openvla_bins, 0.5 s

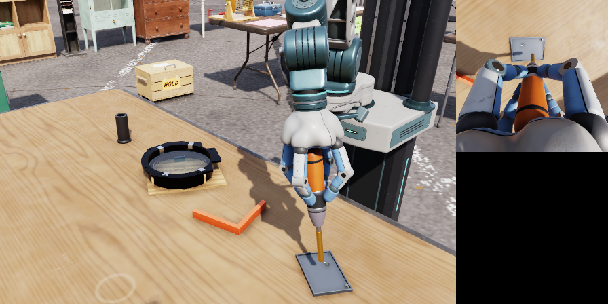R 163 74 771, 11 96 27, -58 28 -76, 27, tips 0 -23 156, 25 0 156, 0 23 157, -22 0 157. Base. Camera 1354, 0 -89 -45

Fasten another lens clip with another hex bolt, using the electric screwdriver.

127 147 176 50 145 87 20 128 128 128 128 128 128 128 128 128 127 128 128 128 128 128
